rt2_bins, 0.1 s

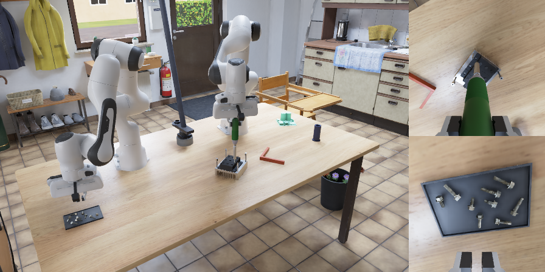R 330 -695 77, 1 2 -100, -28 -96 -2, 10. L 493 -10 289, 0 -1 -100, -42 -91 1, 30. Camera 1549 -869 845, -76 50 -41, 56 83 -3

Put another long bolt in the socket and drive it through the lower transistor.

0 128 128 123 127 129 126 223 128 128 128 128 128 128 254
